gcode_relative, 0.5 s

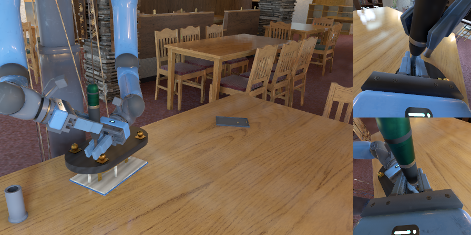R 526 -110 217, 10 88 -47, 99 -14 -5, 30. L 530 -123 139, 47 -83 -31, -86 -50 4, 14. Base. Camera 1291 -403 573, -74 55 -38, 58 81 3

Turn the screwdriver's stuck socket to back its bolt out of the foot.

T1 G91 G1 X-0.4 Y-0.5 Z1.4 A0.0 B0.0 C0.0 S0.0
T2 G91 G1 X-1.9 Y-1.6 Z-0.3 A-0.5 B0.1 C-7.9 S28.7
